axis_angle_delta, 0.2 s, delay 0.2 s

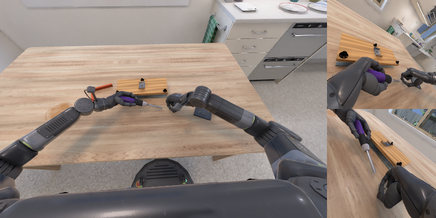R 441 -66 13, -9 20 -98, 84 54 3, 0, tips 18 39 106, 19 51 108, 7 44 66, -10 42 59, -21 41 54. L 463 128 71, -18 -93 -33, -97 12 19, 23, tips 15 -28 124, 23 -66 125, 6 -66 124, -10 -43 56, -22 -42 51. Base. Head -3 53. Camera 110 -3 552, 53 -4 -85, -6 -100 1

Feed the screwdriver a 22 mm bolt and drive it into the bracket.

right position: 0.3 -0.4 -0.1; rotation: 0.25 0.09 -0.96 24.1; thumb: 0.0 0.2 -0.1; index: 0.1 -0.3 -0.2; ring: 0.0 -0.1 0.0; little: 0.1 -0.1 0.1
left position: -0.3 -2.6 -0.7; rotation: -0.10 -0.02 0.99 0.3; gripper: 0.8; thumb: 0.1 -2.0 -0.6; index: -0.1 1.0 -0.3; middle: 0.0 0.9 -0.4; ring: 0.0 0.0 0.0; little: 0.1 0.0 0.1
base: 0.0 0.0 0.0
